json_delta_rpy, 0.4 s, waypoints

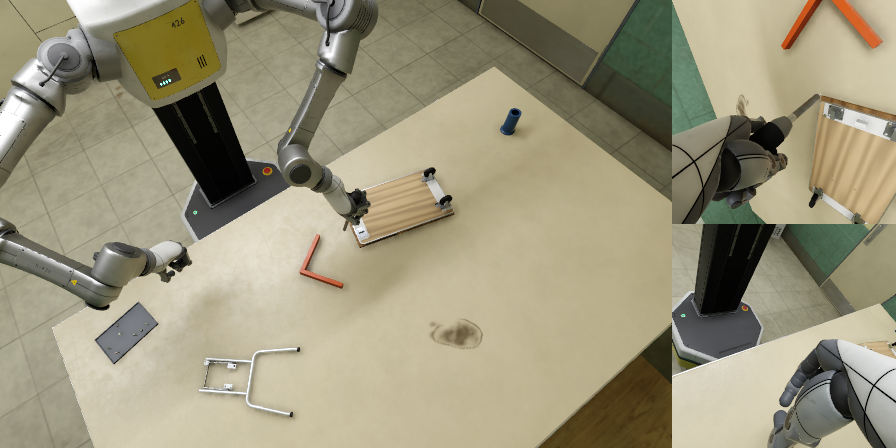R 510 -295 875, 12 -12 -98, -45 88 -17, 0, tips 18 39 122, 19 62 123, 7 47 80, -11 43 71. L 651 226 956, -6 87 -49, -80 25 54, 0, tips 25 -82 121, 25 -83 100, 6 -53 87, -12 -40 78. Base. Camera 1122 -135 1894, -41 23 -88, 57 82 -5

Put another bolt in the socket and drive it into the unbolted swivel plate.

{"right": {"position": {"x": -8.1, "y": -94.6, "z": -4.1}, "rotation": {"roll": 2.1, "pitch": 7.5, "yaw": -9.2}, "thumb": {"thumb_x": 0.0, "thumb_y": -0.2, "thumb_z": 0.0}, "index": {"index_x": -0.1, "index_y": -0.8, "index_z": -0.1}, "middle": {"middle_x": -0.1, "middle_y": 0.4, "middle_z": -0.6}, "ring": {"ring_x": 0.0, "ring_y": 0.0, "ring_z": 0.1}}, "left": {"position": {"x": 6.2, "y": 21.3, "z": -34.0}, "rotation": {"roll": 9.9, "pitch": -4.7, "yaw": -1.6}, "thumb": {"thumb_x": 3.6, "thumb_y": -13.2, "thumb_z": -10.9}, "index": {"index_x": -0.3, "index_y": 5.7, "index_z": -1.4}, "middle": {"middle_x": -0.1, "middle_y": 0.4, "middle_z": -3.7}, "ring": {"ring_x": -0.8, "ring_y": -1.8, "ring_z": -4.7}}, "base": {"forward": 0.0, "left": -0.2, "turn_left": 0.0}}
